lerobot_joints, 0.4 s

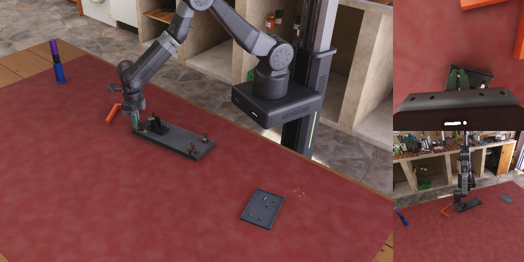R joints 5 57 73 1 51 -142, 621 -114 37, -3 2 -100, -69 -72 0, 6. Torso joints 438. Base. Camera 1079 1170 971, -40 -70 -59, -87 50 0
{"j1.pos": 5.4, "j2.pos": 57.0, "j3.pos": 73.4, "j4.pos": 1.5, "j5.pos": 51.3, "j6.pos": -142.5, "grip.pos": 6, "t1.pos": 437.7, "forward.pos": 0.0, "left.pos": 0.0, "turn_left.pos": 0.0}

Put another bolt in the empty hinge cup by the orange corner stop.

{"j1.pos": 5.3, "j2.pos": 56.9, "j3.pos": 73.7, "j4.pos": 1.5, "j5.pos": 51.0, "j6.pos": -142.5, "grip.pos": 0, "t1.pos": 437.6, "forward.pos": -0.1, "left.pos": 0.2, "turn_left.pos": 0.0}
